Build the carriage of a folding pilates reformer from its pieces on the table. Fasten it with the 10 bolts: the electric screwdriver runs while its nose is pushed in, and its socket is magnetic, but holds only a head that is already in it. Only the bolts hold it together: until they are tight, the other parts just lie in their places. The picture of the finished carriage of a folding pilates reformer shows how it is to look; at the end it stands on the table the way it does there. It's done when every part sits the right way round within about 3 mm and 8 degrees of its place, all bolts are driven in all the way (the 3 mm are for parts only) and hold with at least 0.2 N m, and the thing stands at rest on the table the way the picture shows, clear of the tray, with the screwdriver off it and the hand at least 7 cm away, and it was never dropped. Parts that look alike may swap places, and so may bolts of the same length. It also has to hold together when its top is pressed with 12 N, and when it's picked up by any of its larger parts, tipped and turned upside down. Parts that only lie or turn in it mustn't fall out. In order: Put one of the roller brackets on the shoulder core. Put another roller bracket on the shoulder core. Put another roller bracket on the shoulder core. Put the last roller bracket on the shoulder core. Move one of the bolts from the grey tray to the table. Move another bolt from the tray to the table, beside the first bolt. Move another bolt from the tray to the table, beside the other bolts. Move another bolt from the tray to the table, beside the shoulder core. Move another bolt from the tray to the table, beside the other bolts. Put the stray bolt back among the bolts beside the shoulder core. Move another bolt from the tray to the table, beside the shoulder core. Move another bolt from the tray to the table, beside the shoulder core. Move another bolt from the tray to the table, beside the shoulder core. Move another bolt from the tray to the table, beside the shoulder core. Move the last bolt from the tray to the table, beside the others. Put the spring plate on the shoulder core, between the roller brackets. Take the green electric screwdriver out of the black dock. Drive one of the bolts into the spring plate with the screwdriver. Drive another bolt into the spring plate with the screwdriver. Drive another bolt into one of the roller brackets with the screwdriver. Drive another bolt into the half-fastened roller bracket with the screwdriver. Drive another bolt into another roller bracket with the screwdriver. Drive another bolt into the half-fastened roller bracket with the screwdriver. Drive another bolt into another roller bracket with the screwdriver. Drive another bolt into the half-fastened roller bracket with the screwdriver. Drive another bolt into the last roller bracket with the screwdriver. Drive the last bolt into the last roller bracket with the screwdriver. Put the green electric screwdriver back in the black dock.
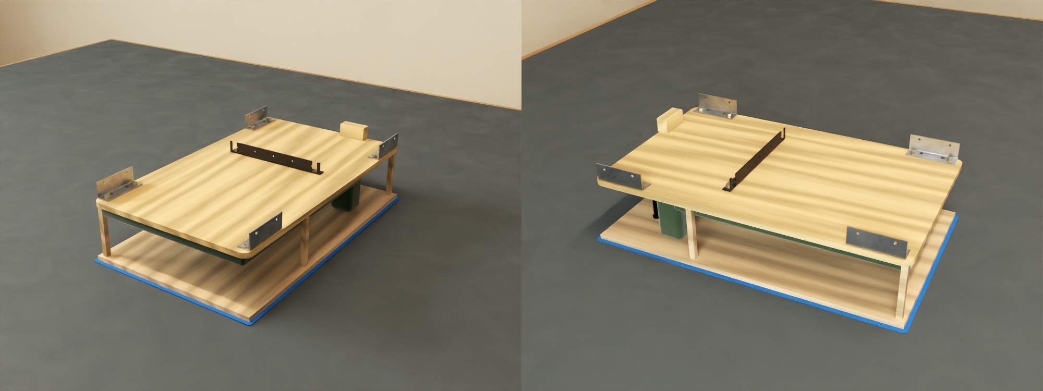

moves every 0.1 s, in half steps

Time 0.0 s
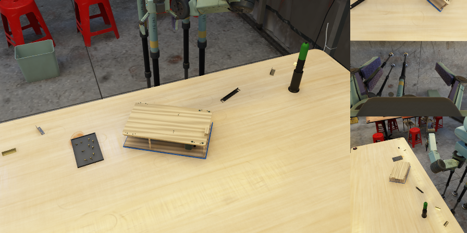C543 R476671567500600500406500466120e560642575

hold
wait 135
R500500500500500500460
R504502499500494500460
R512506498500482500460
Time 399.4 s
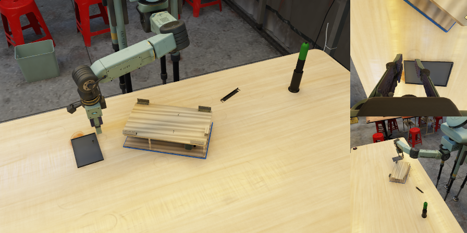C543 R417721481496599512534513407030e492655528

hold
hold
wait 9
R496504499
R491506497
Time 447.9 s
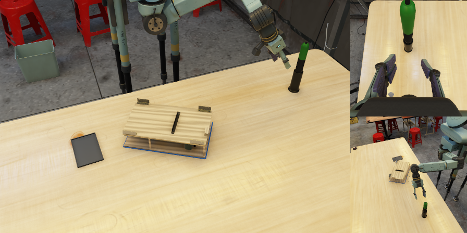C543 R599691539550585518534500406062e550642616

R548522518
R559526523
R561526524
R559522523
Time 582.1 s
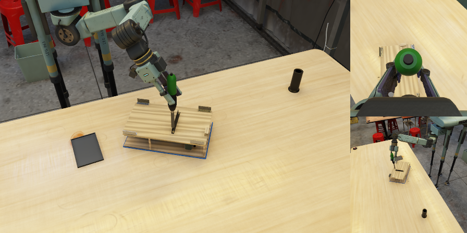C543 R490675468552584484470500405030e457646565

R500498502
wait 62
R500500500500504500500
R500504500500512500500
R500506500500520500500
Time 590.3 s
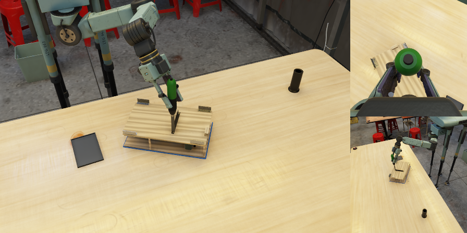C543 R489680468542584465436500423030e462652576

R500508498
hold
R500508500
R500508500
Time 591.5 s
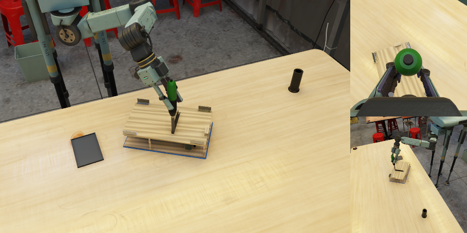C543 R489682468548584473451500413030e460651573

R500500500502472500500
R500500500500466500500e487496462
R500500500500464500500
R500500500500464500500
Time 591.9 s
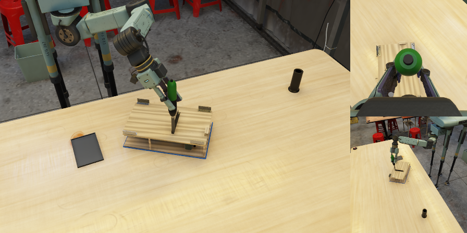C543 R489682468552584485472500404030e458649566

R500500500502464500500
R500500500502464500500
R500500500500462500500
R500500500500472500500
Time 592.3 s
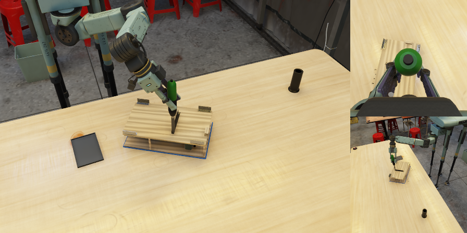C543 R489682468554584499498500400030e454648557

R500500500500486500500
hold
hold
hold
hold
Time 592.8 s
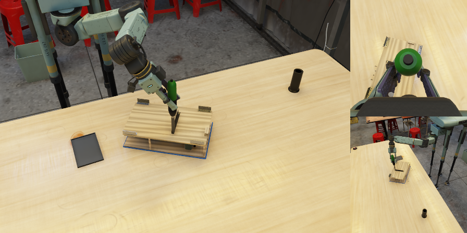C543 R489682468554584502504500400030e453648555

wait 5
R500496500
R500494500
R500492500
R498490500
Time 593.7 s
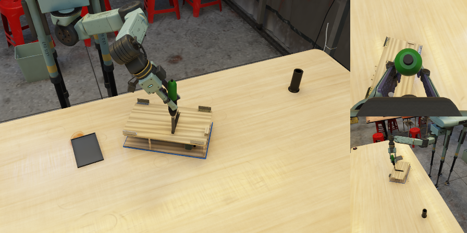C543 R490681468554584503504500400030e453648555

R498490500
R498492500
hold
R498494502500504500500
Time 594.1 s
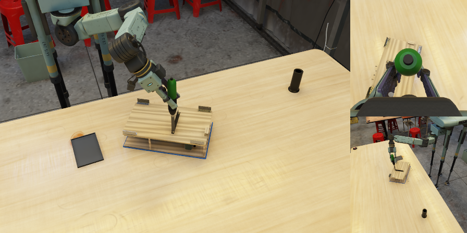C543 R489680468554584502504500400030e453647555

R498492502500508500500
R500492502500512500500
R500492500500514500500
R500492500500516500500
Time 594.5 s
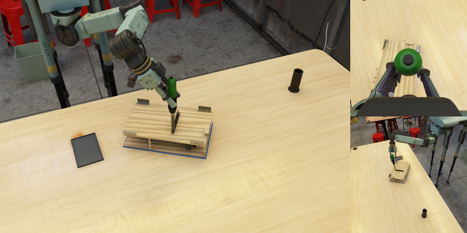C543 R489679468554584497495500400030e454647557

R500492498500520500500
R500492500500522500500
R500492500500522500500
R500492502500522500500
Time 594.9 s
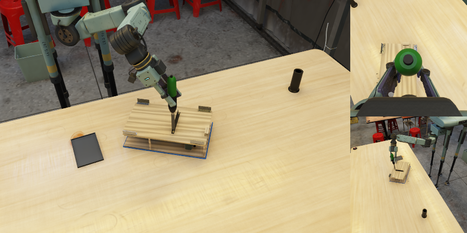C543 R490677468554584490482500402030e455646562

R500494502500522500500
R500494502500518500500
hold
hold
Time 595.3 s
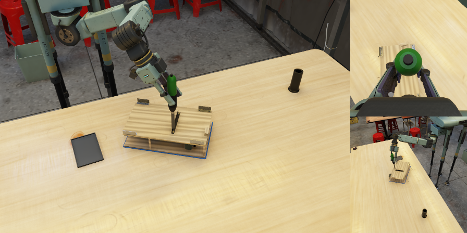C543 R490677468552584484470500405030e457647566

hold
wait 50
R500498500500502500500
R500498500500512500500
R500500500500522500500
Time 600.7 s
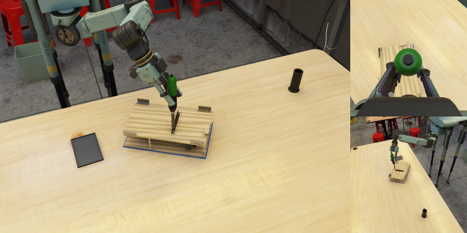C543 R490677468551584481465500406030e457647566

R498500500498528500500
R498500500498530500500
R498500500500532500500
R500500498500532500500
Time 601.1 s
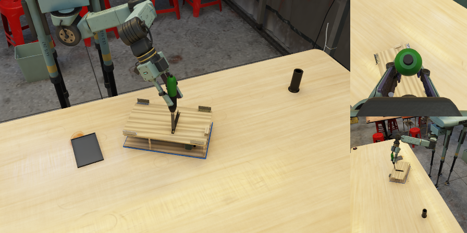C543 R489677468545584470445500416030e460649573

R500500498500530500500
R500500500500530500500
R500500502500530500500e514524522
R500502502500530500500
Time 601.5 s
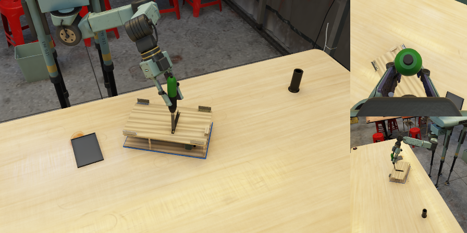C543 R490678468538584461429500430030e462653577

R500502502500530500500
R500502502500530500500
R500502502498530500500
R500502500498528500500
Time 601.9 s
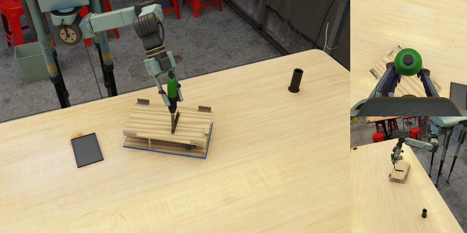C543 R490679468529584454415500447030e464657581

R500504502500522500500
R500504500500516500500
R498506500500512500500
R498506500500508500500
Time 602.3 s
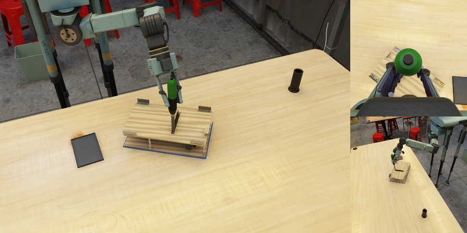C543 R490680468523584451410500457030e465660582

R500504500500506500500
R500504500
R500506500
hold
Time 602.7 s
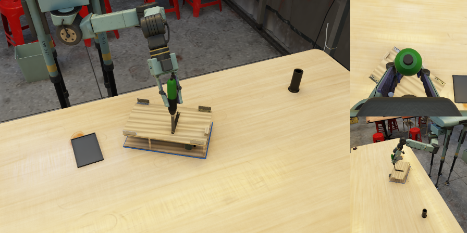C543 R489680468522584450409500459030e465660583

R500508500
R500510500
R500510500
R500510500500498500500
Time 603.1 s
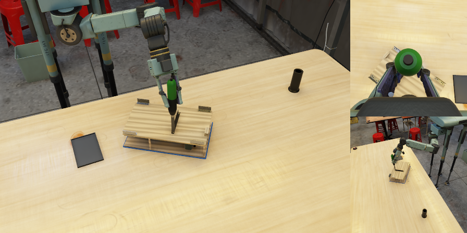C543 R489681468522584450409500459030e465661583

R500508500500492500500
R500504500500486500500
R500502500500482500500
R500502500500480500500
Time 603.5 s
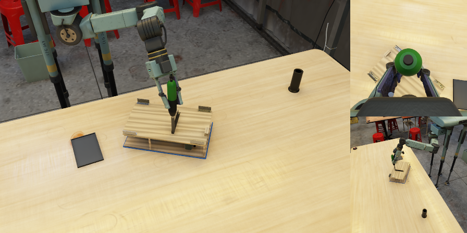C543 R489682468528583452414500450030e465660583

R500502500500480500500
R498500500502480500500
R500500500502474500500
R500500500502468502500
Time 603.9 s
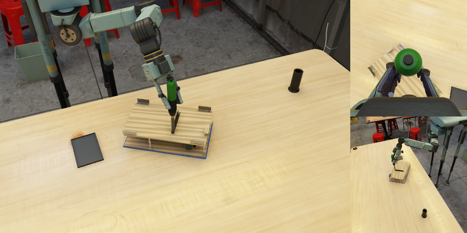C543 R489682468535584458423500436030e464657581

R500500500500464502500
R498498500500464500500
R498498500502464500500
R500500500502464502500
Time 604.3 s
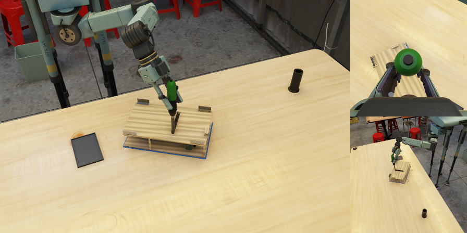C543 R489681468545584469443500418030e462653576

R500500500500464502500
R500500500500464500500
R500500500502466500500
R500500500502466500500
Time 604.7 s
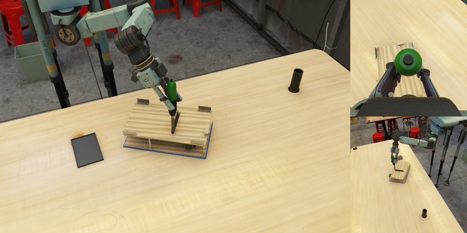C543 R489682468551584481465500406030e459649569

R500500500500464500500
R500500500500464500500
R500500498500464500500
R500500500500464500500
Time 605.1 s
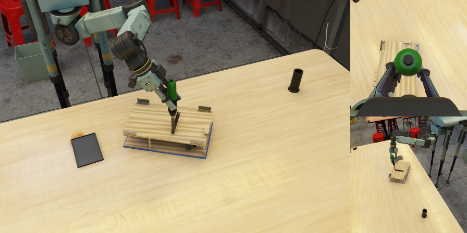C543 R489681468554584495491500400030e456648561

R500500500500464500500
R500502500500464500500
R500502500500464500500
R500500500500466500500e478510455
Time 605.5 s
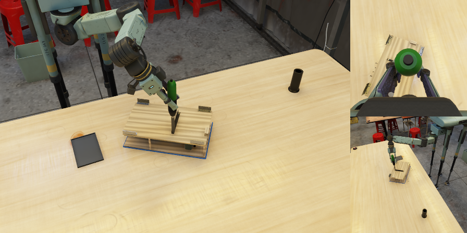C543 R489681468553584509517500401030e452647552

R500500500500464500500
R500500500500464500500
R498500500502464500500
R500500500500466500500
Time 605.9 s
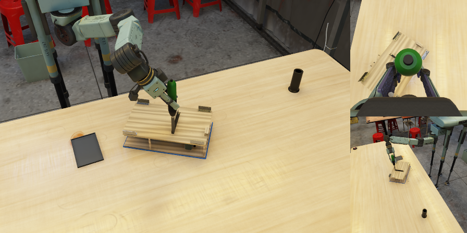C543 R489681468549584523542500409030e446649542

R500500500500478500500
hold
hold
hold
hold
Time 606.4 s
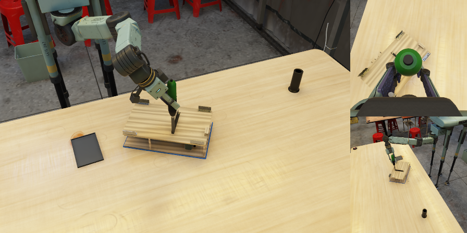C543 R489681468548584526547500412030e443650538

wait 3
R500498500
R500494500
R500492500
R498490500
R498488500
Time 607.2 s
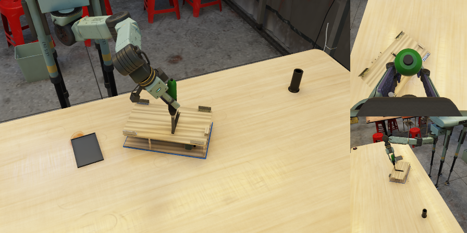C543 R489680468547584526547500412030e443650538

R498490498
R500490498500510500500
R500488500500522500500
R498488502500530500500
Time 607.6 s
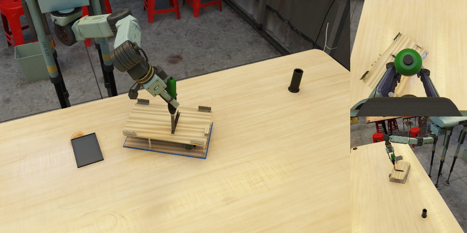C543 R489679468550584521538500408030e444648540

R498492502500530500500
R500496500500532500500
R502494500500532500500
R500494502500532500500
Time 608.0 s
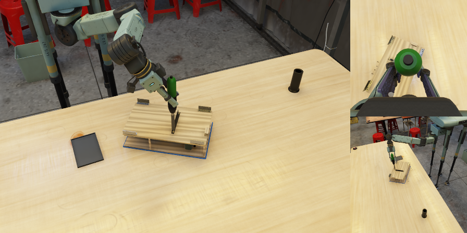C543 R489678468554584509516500401030e449646549

R500494500500532500500
R500496500500532500500
R500494500500532502500
R500494500500532502500
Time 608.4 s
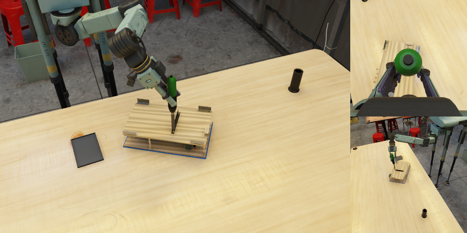C543 R489677468554584497494501400030e453646557

R500494500500532500500
R500496500500532500500
R500494500498532500500
R500496502498520500500
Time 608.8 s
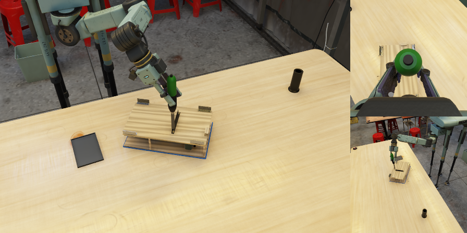C543 R490676468552584484471500404030e456646564

R500498502500508500500
hold
hold
hold
hold
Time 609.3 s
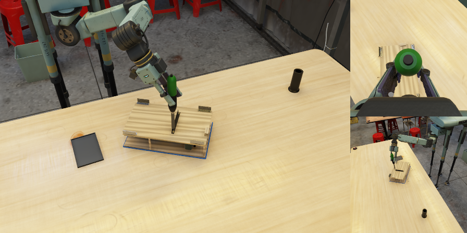C543 R490676468552584484470500405030e457646565

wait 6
R498498500500504500500
R498500500500512500500
R500502502500518500500e514514520
R500504502498522500500
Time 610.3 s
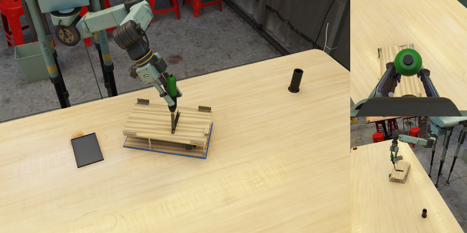C543 R490677468551584481464500407030e458647567

R498504500498522500500
R498504500500522500500
R500502500500522500500
R500504502500522500500
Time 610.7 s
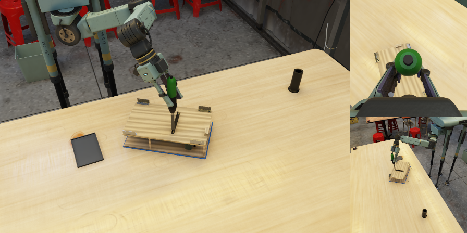C543 R489678468547584472449500414030e460650572

R500504502500520500500
R500504500500516500500
R500504500500512500500
R498506500500508500500
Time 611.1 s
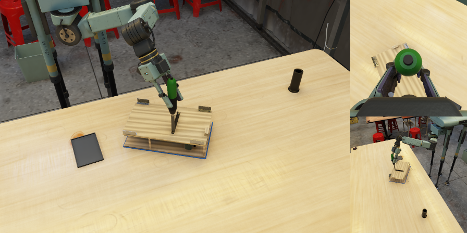C543 R490679468543584467439500421030e462652575

R498506502500508500500
R500504500
R500504500
R500506500
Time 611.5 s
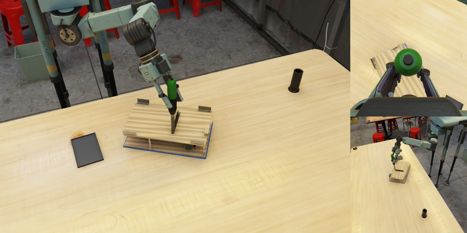C543 R489680468542584465436500423030e462653576

R500508500
R500508500
R500510500
R500510500
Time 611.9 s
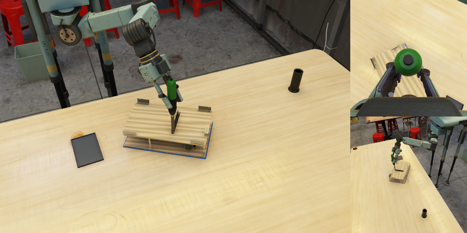C543 R489680468542584465436500423030e462653576

R500510500500496500500
R500506500500490500500
R498502500502484502500
R500504498502480502500
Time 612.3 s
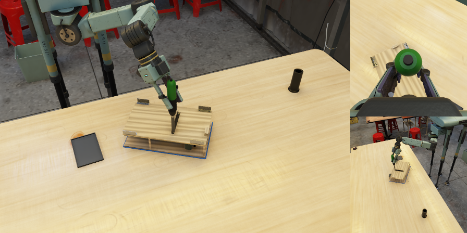C543 R489681468544583467441500419030e462652575

R500504498502480502500
R500504500500480500500
R500502500500478500500
R500500500500470500500
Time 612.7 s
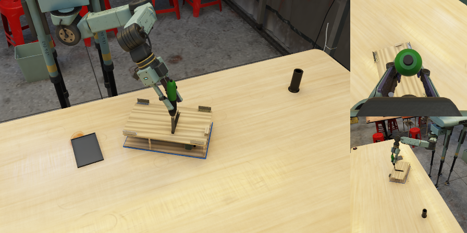C543 R489681468549584475454500411030e460651571

R500500500500464502500
R500498500500462500500
R498500500500462500500
R498500500500462500500
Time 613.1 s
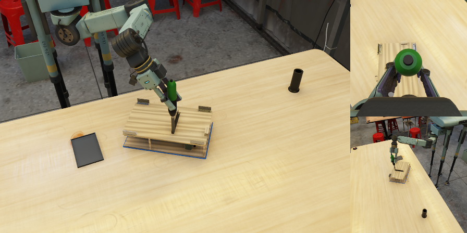C543 R489681468553584489479500402030e457648563

R498500498500462500500
R500500498500462500500
R500500500500460500500
R500500500500460500500
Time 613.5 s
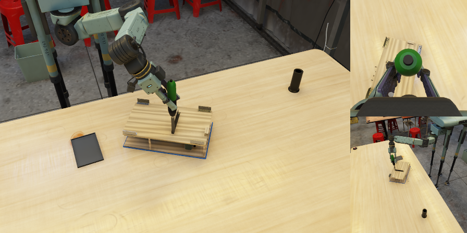C543 R489681468554584504507500400030e453647554

R500500500500462500500
R500502500500462500500
R500502500500462500500
R500502500500462500500
